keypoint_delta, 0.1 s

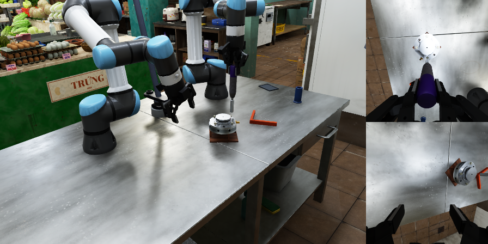R -16 442 1001, 24 94 25, 67 -34 66, 85. L 210 364 1274, -1 100 0, -66 0 75, 31. Camera 673, -2 43 90, 100 4 0

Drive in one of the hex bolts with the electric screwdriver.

R500500500 L493510497522500475482500521
